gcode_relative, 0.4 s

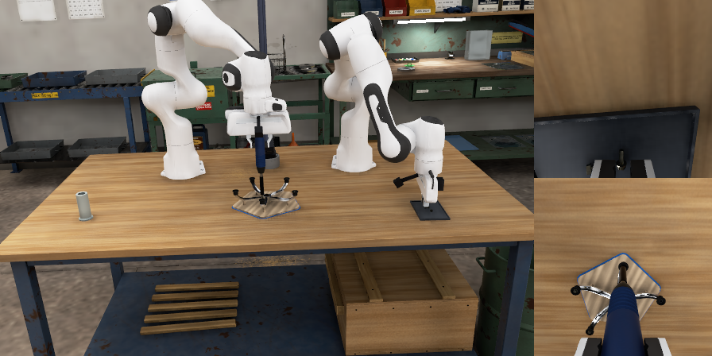R 522 -23 1020, 0 0 -100, 0 -100 0, 31. L 510 525 790, 0 0 -100, -99 14 0, 11. Camera 2078 5 1493, -93 -1 -36, 1 100 -4

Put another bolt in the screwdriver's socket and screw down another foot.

T1 G91 G1 X-2.0 Y-1.5 Z-7.1 A0.0 B0.0 C0.0 S0.1
